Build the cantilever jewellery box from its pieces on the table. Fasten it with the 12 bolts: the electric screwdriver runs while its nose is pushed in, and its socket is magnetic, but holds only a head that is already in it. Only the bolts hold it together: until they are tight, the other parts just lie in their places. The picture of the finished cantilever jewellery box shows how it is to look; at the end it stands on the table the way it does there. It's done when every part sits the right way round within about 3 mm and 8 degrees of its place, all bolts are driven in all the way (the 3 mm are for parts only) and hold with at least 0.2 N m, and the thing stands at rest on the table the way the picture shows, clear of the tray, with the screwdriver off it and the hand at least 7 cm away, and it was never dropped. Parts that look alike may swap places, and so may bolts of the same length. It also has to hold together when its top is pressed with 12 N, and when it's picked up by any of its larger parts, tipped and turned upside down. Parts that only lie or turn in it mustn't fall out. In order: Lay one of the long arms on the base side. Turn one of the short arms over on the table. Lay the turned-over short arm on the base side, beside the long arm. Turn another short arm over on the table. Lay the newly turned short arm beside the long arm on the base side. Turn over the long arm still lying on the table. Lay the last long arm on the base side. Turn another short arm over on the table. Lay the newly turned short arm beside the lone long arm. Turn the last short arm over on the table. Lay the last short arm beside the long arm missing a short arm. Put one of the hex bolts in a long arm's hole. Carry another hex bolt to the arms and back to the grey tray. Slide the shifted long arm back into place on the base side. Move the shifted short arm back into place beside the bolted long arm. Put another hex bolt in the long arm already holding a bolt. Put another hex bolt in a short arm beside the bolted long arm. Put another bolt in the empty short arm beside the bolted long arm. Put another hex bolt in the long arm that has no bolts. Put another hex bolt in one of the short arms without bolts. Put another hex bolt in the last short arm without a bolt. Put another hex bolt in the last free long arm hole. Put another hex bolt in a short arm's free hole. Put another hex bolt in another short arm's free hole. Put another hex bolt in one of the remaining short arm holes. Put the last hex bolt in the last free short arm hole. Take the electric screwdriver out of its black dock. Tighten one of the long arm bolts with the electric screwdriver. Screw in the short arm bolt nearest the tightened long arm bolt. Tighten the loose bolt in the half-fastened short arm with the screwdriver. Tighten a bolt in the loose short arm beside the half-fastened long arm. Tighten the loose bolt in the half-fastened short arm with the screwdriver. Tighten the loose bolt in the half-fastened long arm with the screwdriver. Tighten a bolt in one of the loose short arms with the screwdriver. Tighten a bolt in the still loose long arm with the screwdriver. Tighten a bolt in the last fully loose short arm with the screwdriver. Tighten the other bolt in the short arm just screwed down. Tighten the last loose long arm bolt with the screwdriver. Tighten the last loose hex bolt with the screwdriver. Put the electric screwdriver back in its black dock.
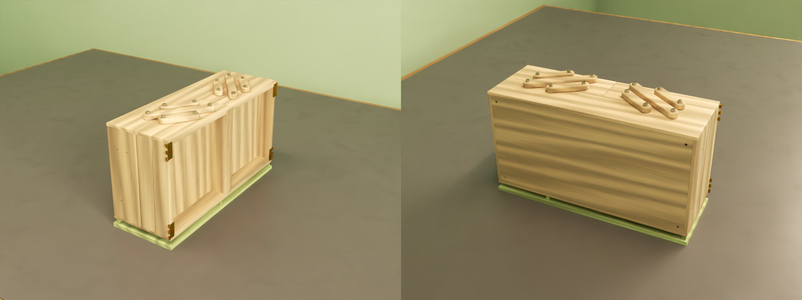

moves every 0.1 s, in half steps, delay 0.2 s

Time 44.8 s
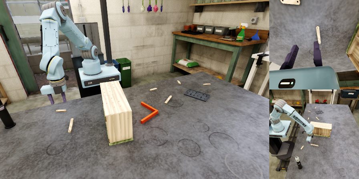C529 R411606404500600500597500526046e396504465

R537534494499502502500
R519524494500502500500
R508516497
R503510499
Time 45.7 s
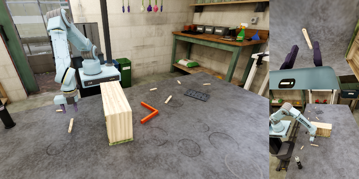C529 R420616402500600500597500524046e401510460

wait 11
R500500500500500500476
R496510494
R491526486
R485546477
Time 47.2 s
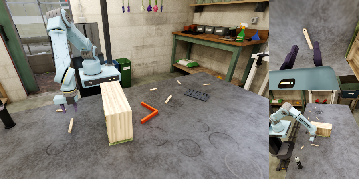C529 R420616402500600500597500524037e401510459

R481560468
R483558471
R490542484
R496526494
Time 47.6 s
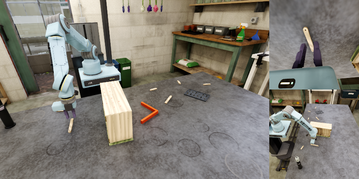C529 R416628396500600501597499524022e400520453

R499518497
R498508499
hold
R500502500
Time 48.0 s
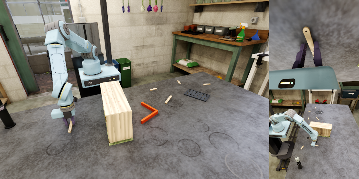C529 R415632395500600500597500524022e400524451

R500502500500500500489
R500500500
hold
R500500500500500500496
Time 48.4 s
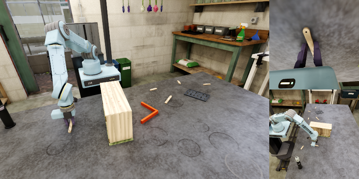C529 R415632395500600500597500524013e399524451

R500500500
R500500500500500500496
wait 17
R502490501
R502474501
R510452503499504502500
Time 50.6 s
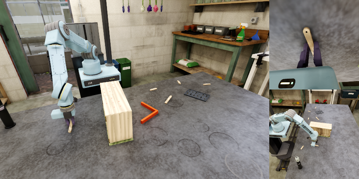C529 R415632395500600500597500524013e399523451

R520428508500508500500
R531412514500510500500
R533404515500510500500e513442540
R537404515500512500500
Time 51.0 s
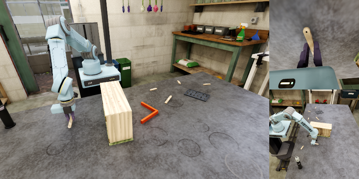C529 R418620396500600500598500520013e402513457

R537402516500512500500
R543404517503512499500
R551406519503516499500
R560422524500518500500
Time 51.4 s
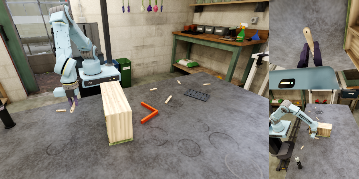C529 R426599400500600499599500511013e406502466

R564446528500520500500
R565470527500522500500
R563486526500522500500
R569494528500522500500
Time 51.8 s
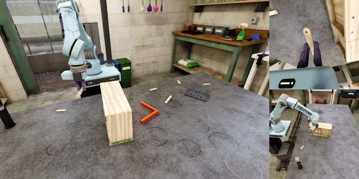C529 R441583406500600500600500495013e414495473

R582496533500526500500
R586494535500528500500
R577492533500524500500
R557498525501518498500e526500507
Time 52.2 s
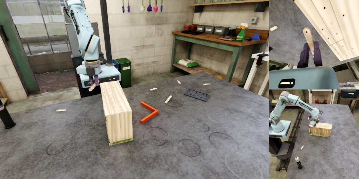C529 R456582412500600500598500478013e424493477

R537508515501512498500
R519514507500508500500
R507512504
R502508501
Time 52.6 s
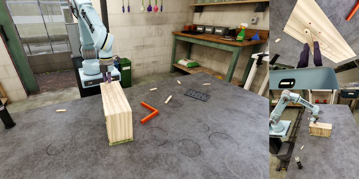C529 R467582416500600500594500466013e429494478

hold
hold
hold
hold
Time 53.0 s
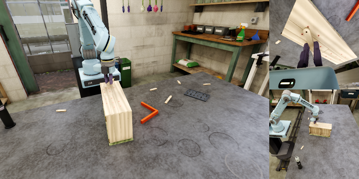C529 R467584417500600500594500465013e429494478

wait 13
R500506500
R500516500
R498522499
R498520499
R500516500
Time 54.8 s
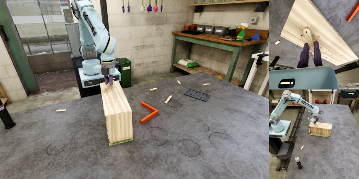C529 R467587416500600500594500465013e429495477

R500510500
R500506500
hold
hold
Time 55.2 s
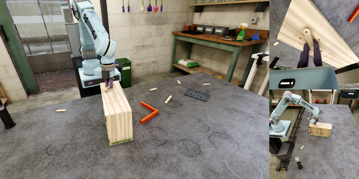C529 R467589416500600500594500465013e430496476

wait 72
R500500500500500500514
R500500500500500500506
hold
hold
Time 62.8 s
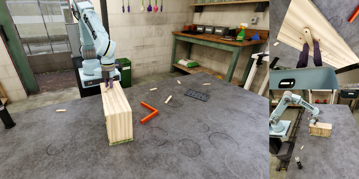C529 R467589416500600500594500465018e430496476

R500498500
R502488501
R503472499500500500527
R491468500500506500500
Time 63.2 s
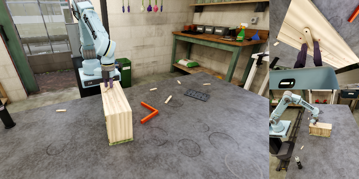C529 R467588417500600500594500465019e430495476

R472472502503512499500
R446478504506522496500
R426482505510532494500
R408484504513540493500
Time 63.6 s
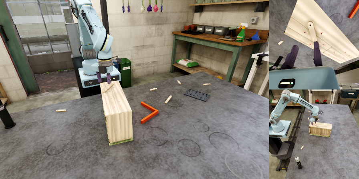C529 R461582417501600502590500457047e426492479

R402486503513542493500
R400488503511542492500
R401490501509540491500e444490507
R410494501509536491500
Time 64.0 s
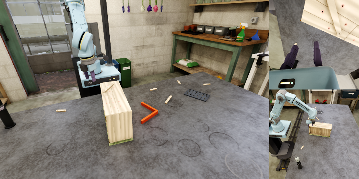C529 R441579418509599508573500431046e416489482

R426496500506530492500
R433504499505530494500
R428512501505530494500
R421528500505534491500
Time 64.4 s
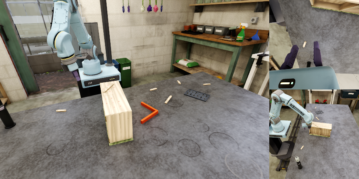C529 R421579418518598510551500414046e406488483

R417544500504536488500
R417556500504534488500
R420562499503532490500
R428566499502530492500
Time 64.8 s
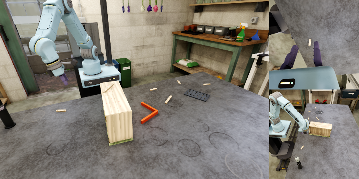C529 R403589417528596507527499404046e397491480

R432570501502530492500
R436568501502528492500
R444564500500526491500
R457550500501518494500e454528485
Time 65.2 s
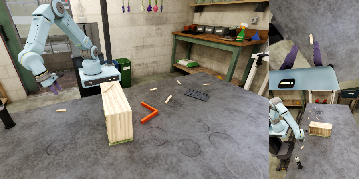C529 R390602417534594503508500400046e386498474

R475532501499510497500
R489520499
R497514501500502500500
R500508500
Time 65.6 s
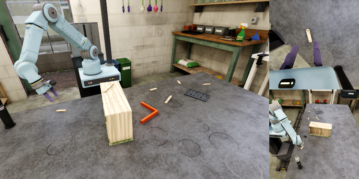C529 R384610417537593499498500400046e379502471

hold
R500500500
hold
hold
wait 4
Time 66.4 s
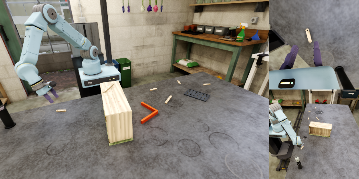C529 R384611418537593499498500400046e379503471

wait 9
R500502500501500498478
R496510503499500488500
R492522507498500477500
R486540513499498459500
R486554515499498445500
R483560516499500445500
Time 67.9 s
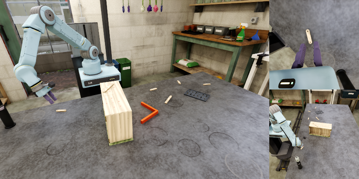C529 R383616419553585499498500400024e368510470

R490556515498500452500
R502544510499498468500
R511532505
R514518503501500498500
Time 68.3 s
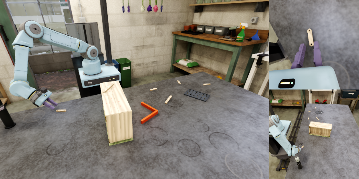C529 R380627422577564499499500400024e349529469

R509512500
hold
R502502501500500500488
hold
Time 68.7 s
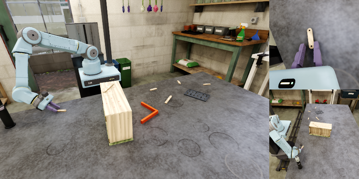C529 R383630422579562499499500400024e349531468

hold
hold
hold
hold
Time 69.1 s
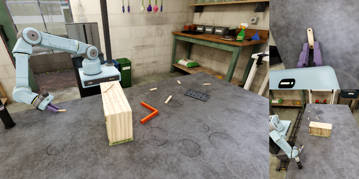C529 R383630422579561499499500400014e349531468

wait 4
R500492500499500506500
R502482501499500515500
R504476500501500532500
R506476501501500550500
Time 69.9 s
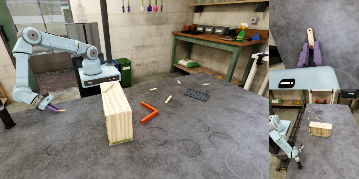C529 R383629422577564499499500400014e351528468

R509474500502500557500
R506476501502500557500
R505480498500500552500
R505484498499500546500
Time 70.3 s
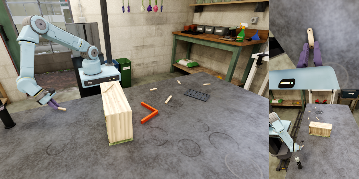C529 R384624423545589500499501400014e372510467

R506486501500500547500e605466498
R506486501502500553500e611472498
R505488498501500550500
R505490498501500546500
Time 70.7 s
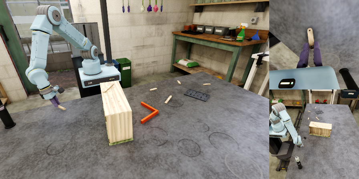C529 R385620423511599500499500400014e394502467

R505492498500500547500e626506495
R506492501500500552500e630516497
R504494500500500552500
R504496500500500547500
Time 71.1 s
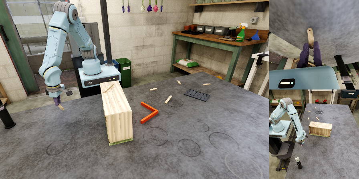C529 R386618422480598500499500400014e420503466

R504500500501500550500e636560498
R506504501501500559500
R506506501502500557500e644602504
R507504499500500547500
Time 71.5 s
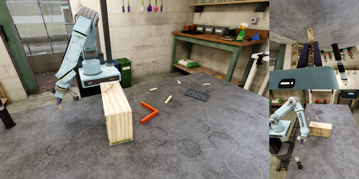C529 R387618423446584500499500400014e450516466

R503508499500500531500
R507516499501500516500
R513516500500502500500
R524514501500500491500
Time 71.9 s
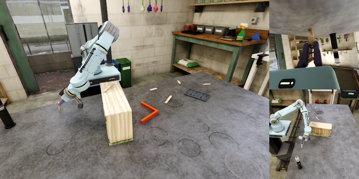C529 R389620423424565501499500400014e467531467

R527514500499500479500
R522514500499500470500
R515514501500500464500
R515514501500500462500
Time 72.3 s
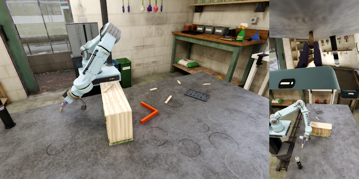C529 R394623423433574500499500400014e462525467

R513514500500500460500
R511514501500500460500
R511516501500500462500
R509516500500500462500
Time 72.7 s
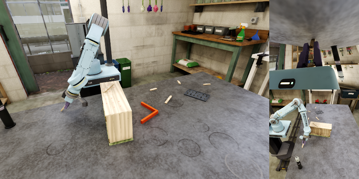C529 R397625423453588501499500400014e443513464

R507518499500500462500
R506518501500500462500
R506514501499500466500
R503510499498500472500
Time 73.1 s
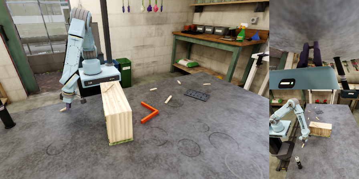C529 R399629423479598500499500400014e421508461

R503512499500500482500
R500512500500500491516
R502508501
R500504500
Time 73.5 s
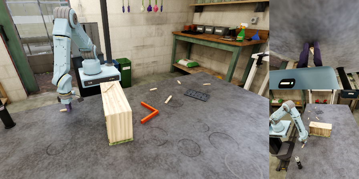C529 R400631423495600500499500400014e408508460

hold
hold
hold
hold
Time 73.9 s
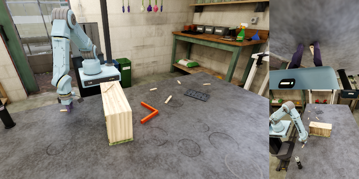C529 R400632423496600500499500400030e408509460

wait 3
R499492497
R500478496
R498468495500506500538
R495472497501522498500
R487478500499540497500
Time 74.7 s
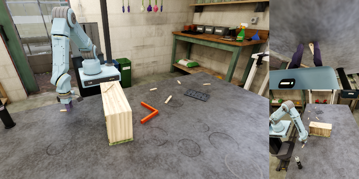C529 R400627422497600500495500400041e408506462

R479484502498558499500e498492508
R477488506500568500500
R477488506501572498500
R477488506499572497500
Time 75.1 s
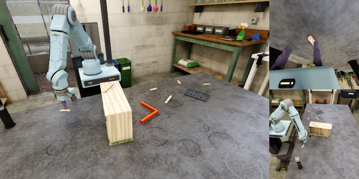C529 R396624422498600501458500409068e409504464

R475488505498572499500
R476488503498574499500
R479488502498572499500
R477490502498570499500e508498502
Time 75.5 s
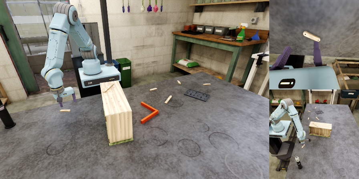C529 R391621423500600501416500445068e411503465

R479490502500566500500
R482494504500554500500
R489500503500538500500
R493504501499522502500
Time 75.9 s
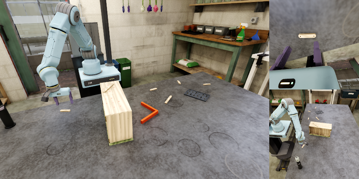C529 R386620424500600500400500494068e413503465

R498506499499510502500
R499508502
hold
hold
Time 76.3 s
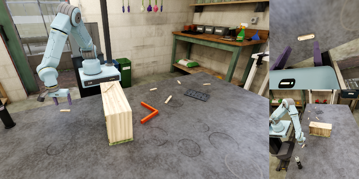C529 R385621424500600500400500501068e414504464

hold
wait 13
R500508500
R500522500
R499534502
